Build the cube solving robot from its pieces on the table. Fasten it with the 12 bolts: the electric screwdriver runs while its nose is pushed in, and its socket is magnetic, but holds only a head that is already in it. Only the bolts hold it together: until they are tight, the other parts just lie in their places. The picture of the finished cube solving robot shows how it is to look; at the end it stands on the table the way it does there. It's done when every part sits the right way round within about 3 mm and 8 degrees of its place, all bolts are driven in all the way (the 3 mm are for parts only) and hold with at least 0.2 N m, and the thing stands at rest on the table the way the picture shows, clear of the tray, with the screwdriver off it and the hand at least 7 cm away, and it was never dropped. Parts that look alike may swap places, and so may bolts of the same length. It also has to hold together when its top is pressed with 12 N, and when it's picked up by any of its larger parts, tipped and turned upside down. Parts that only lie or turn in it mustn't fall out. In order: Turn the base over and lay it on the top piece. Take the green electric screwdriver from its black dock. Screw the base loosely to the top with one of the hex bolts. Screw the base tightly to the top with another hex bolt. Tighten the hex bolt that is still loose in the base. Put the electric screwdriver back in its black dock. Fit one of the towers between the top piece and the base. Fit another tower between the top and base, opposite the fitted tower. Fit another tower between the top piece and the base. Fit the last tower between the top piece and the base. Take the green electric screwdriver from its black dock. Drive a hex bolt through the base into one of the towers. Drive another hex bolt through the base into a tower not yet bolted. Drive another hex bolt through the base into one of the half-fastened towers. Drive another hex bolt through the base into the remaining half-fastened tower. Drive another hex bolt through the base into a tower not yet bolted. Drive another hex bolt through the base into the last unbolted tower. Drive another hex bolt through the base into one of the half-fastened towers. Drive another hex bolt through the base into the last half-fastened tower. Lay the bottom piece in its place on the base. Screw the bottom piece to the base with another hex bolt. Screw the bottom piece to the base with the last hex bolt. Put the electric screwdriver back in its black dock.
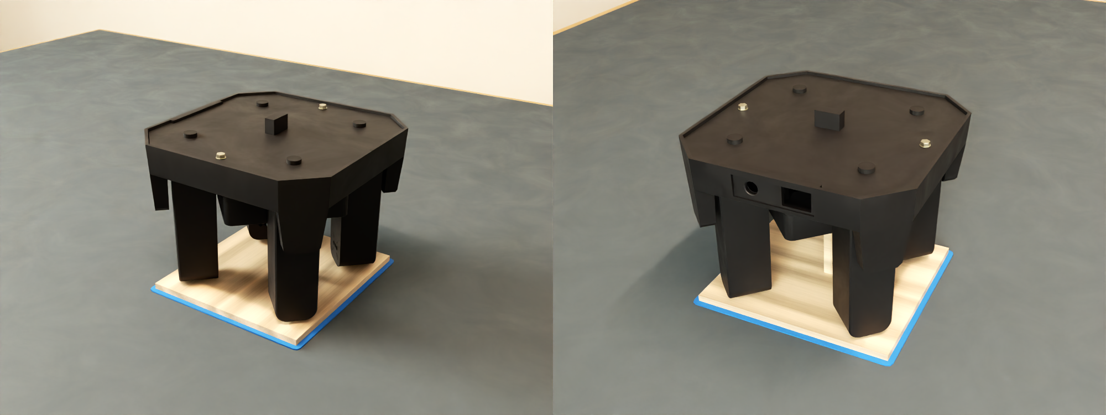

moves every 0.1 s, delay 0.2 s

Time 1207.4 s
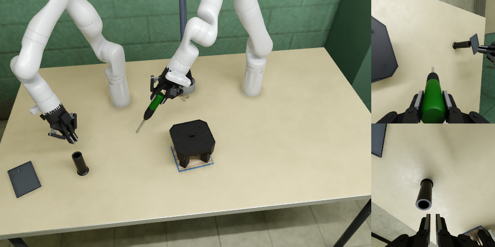C547 R390741450529594483550500587009e399613512 L473714479451587494414450491031e537616552

R453519493503510505500 L500500500500500500500
R450520493504511505500
R447520493504511505500
R447520493504511505500
R449521494505511505500
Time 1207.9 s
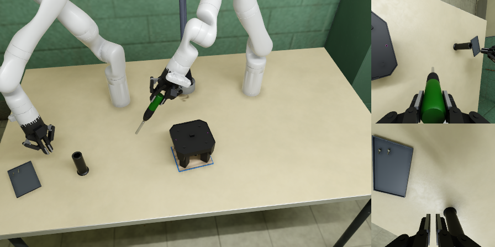C547 R364752445517598485566500575009e391621499 L473715479451587493414451489031e536616553

R453521495505510505500
R458521495504509504500
R464523495503508503500
R472524496503506503500
R484521497
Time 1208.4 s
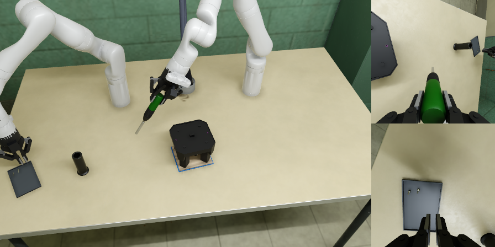C547 R337763442507599492579500561009e381634486 L473715479451587493414451490031e536616553

R493515498500501501500
R498511500
R500507500
hold
R500500500
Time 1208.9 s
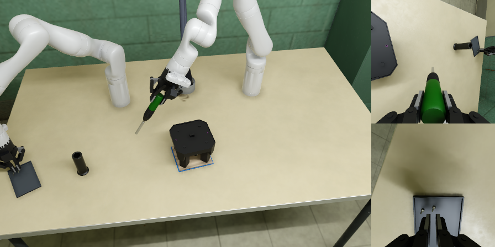C547 R329773441504600494583500556009e376643479 L473715479451587493414451490031e536616553

hold
hold
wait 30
R500500500499500500504
R500501500496501498500
R499501501493501495500
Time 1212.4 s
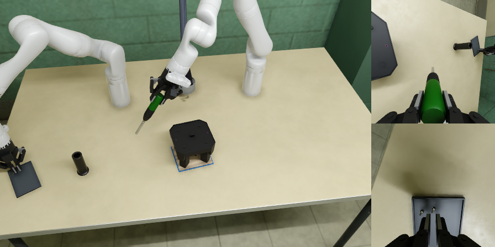C547 R329773441504600494583500556009e376643479 L473715479451587493414451490031e536616553

R499502503489500492500
R499502502486500491500
R498503503487501492500
R499503502489501493500
R500504502
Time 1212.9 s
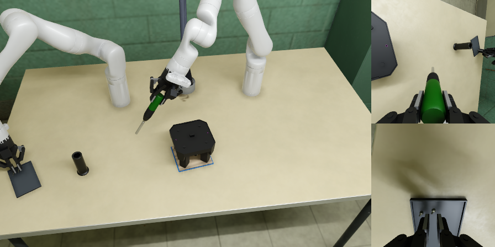C547 R329774441515596477583500556013e365642488 L473715479451587493414450490031e536616553

R500504502
hold
R499501501
hold
R500500499499500500495
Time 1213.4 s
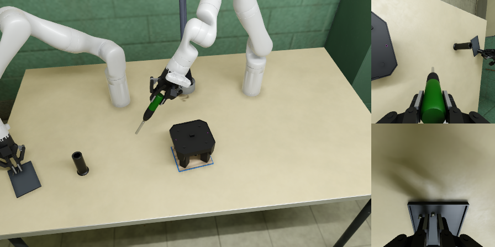C547 R328776442519594470583500555013e358643494 L472715479451587493414451490031e536616553

hold
hold
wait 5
R501500500
R502500500
R504499500
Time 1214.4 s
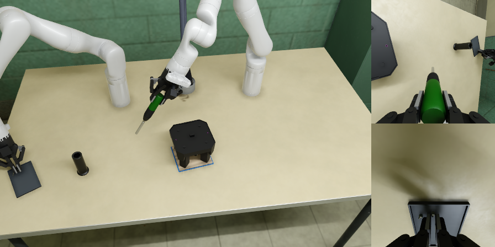C547 R328776442519593470584501555007e357643495 L473715479451587493414451490031e536616553

R505499501
R506499501
R505500501
R504500500
R503500500
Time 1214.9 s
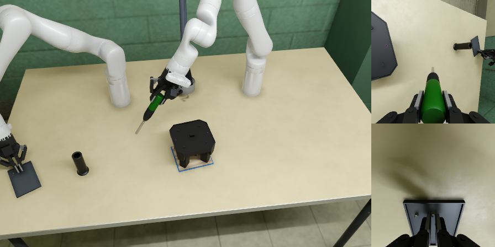C547 R331776442519593470584501555007e358642495 L473715479451587493414451490031e536616553

hold
hold
R500500500500500500506
hold
hold
hold
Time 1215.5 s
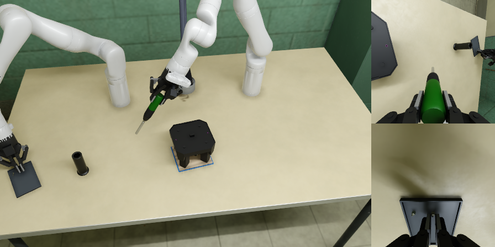C547 R332776442519593470583501555007e359641495 L473715479451587493414451490031e536616553

hold
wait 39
R500498500
R500495500501501500496
R500492499502503501500
R500492499504508502500
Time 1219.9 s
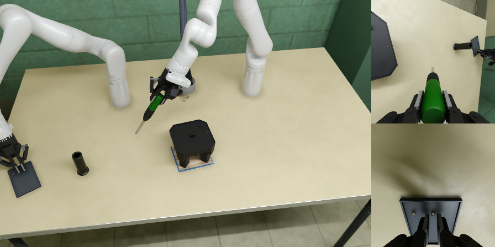C547 R332775442519593470584501555013e359641495 L473715479451587493414451490031e536616553

R499494499507515503506e529493480
R498496497509521503500e540498466
R498499495510523503500e546505458
R497501497511523503500e546513456
R498503497511522503500e543520456
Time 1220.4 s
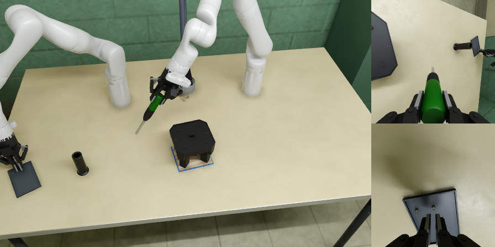C547 R331772441509597476595499532008e371638487 L473715479451587493414451490031e536616553

R498503496510520502500e538525460
R499503497508515501500
R500503498505508500500
R499502500503504500500
hold
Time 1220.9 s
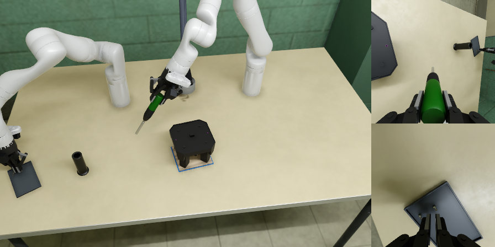C547 R330773440500600492600500498008e391647468 L473715479451587493414451490031e536616553

hold
R500500500
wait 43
R500500500500497500500
R501499500500493500500
R502499500500487500500
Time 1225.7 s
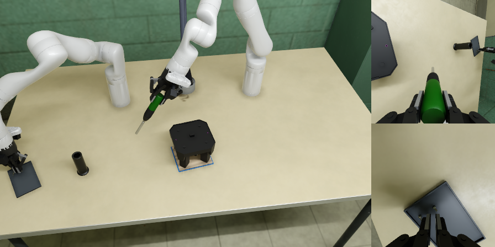C547 R330774440500600493600500496008e392649466 L473715479451587493414451490031e536616553

R504499500500479500500
R504499500500474500500
R503499500499475500500
R503500501500481500500
R502501501500488500500
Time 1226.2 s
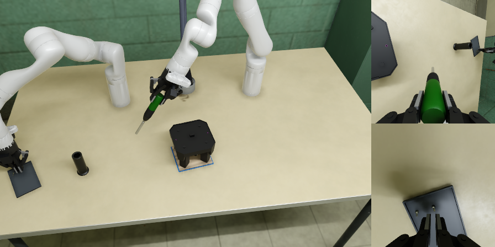C547 R332773440502600493595500530008e390647469 L473715479451587493414451490031e536616553

R501501500500493500500
hold
hold
hold
hold
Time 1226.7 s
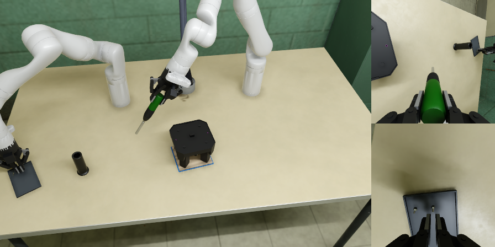C547 R332774440503600494589500545008e388646470 L473715479451587493414451490031e536616553

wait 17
R500501500
R500502500
R500504500
R500505500
R500505501500501500500
R500505500
R500504500
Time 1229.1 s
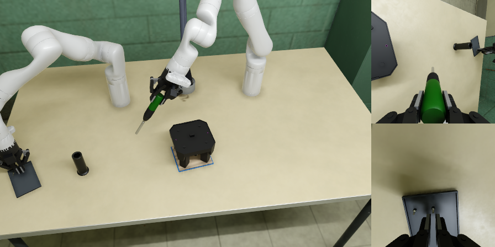C547 R332775440503600494589500545008e387647470 L473715479451587493414451490031e536616553

R501503500
R500502500
R500502500
R500502500
hold
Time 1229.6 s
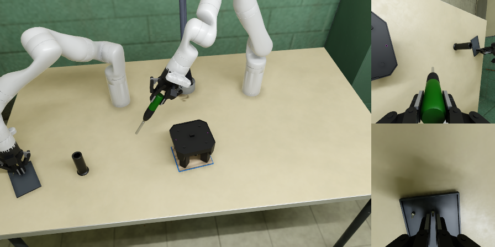C547 R332777440503600494590500545008e387648469 L473715479451587493414451490031e536616553

R500502500
hold
hold
R500502500500500500495
hold
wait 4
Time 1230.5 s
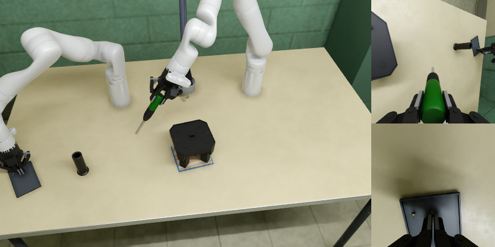C547 R332777440503600494590500544002e387648469 L473715479451587493414451490031e536616553

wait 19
R501499500
R501496500
R502488502500501500500
R504481504501503501500
R510480511504507502500e524489500
R517482518507511502500
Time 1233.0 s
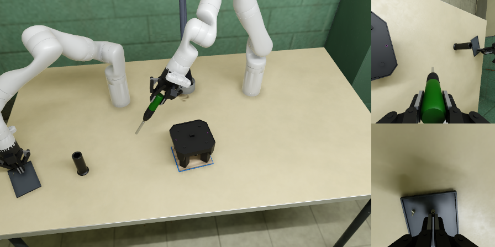C547 R333774441503600494590500543002e388647470 L473715479451587493414451490031e536616553

R524486523510515502500e542498490
R530489526512518503500e551508482
R535494528513520502500
R536494528513521502500e542511487
R538494528514521500500
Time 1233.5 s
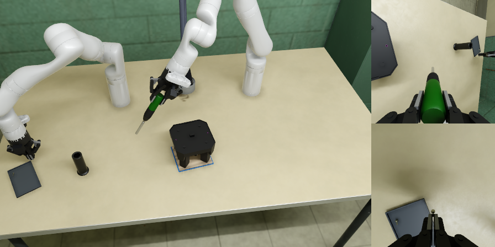C547 R345766452498600509598500519002e406643467 L473715479451587493414451490031e536616553

R543495528515522499500
R543495528515523498500
R544497527514523496500
R544498526514523495500
R545499523514523494500e508517489
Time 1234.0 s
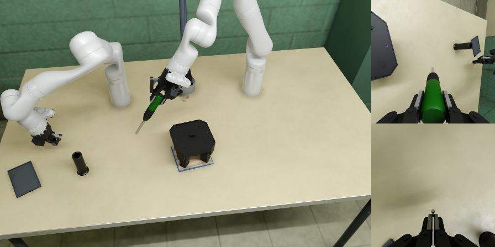C547 R366763467507595531598500478002e425648463 L473715479451587493414451490031e536616553

R547499521514523493500
R551500519513524491500
R554501518512525490500e497514491
R554502515511525489500
R553503510510524488500
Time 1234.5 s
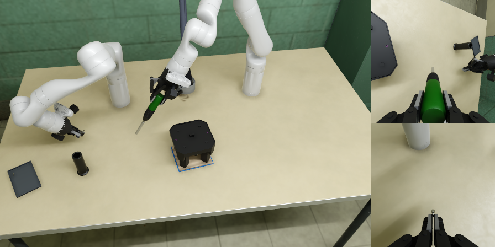C547 R391762479533583545580501440002e430654459 L473715479451587493414451490031e536616553

R553505505509525487500e488517490
R555507501508526486500
R554508496507525486500e486521489
R550509491505524486500
R543510485503522487500e476515493
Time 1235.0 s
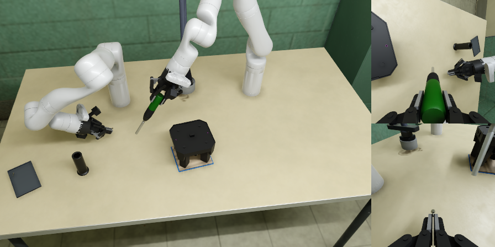C547 R420764484568564535545501411002e428662455 L473715479451587493414451490031e536616553

R534510482502520488500
R522508484501515492500
R512505489501510495500
R504502494
R501501498
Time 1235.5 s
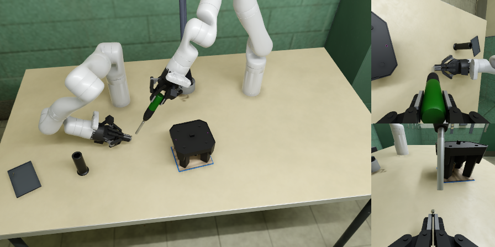C547 R439769477587548513515501401002e419671450 L473715479451587493414451490031e536616553

hold
hold
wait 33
L500501500501500501500
L499503499502501502500
L498506499
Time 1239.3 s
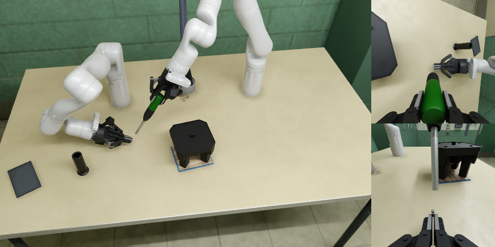C547 R439769476588547511512501401002e418672450 L472715479451587494414450490031e536616553

L495507500
L495508501
L496508500
L496505499
L497504500
